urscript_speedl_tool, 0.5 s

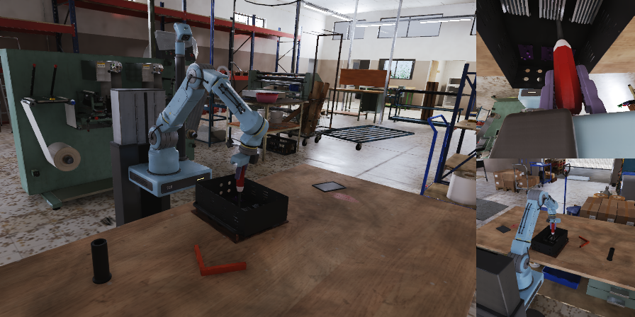R 31 373 1086, -18 98 11, -51 0 -86, 27. Base. Camera 559, 1 28 96, 100 -4 0

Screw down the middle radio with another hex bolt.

speedl(in_tool([0.002, -0.001, 0.009, 0.00, 0.00, 0.00]), a=5)
rq_move(254)
set_base([0.000, 0.000, 0.000])
